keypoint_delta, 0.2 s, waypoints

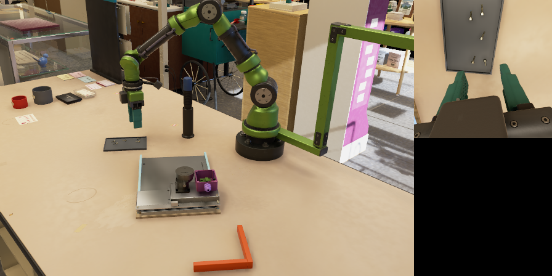R -243 580 1324, 1 100 0, -40 0 91, 50. Camera 658, 1 44 90, 100 -2 0

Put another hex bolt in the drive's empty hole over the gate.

R496515502499500500498499500
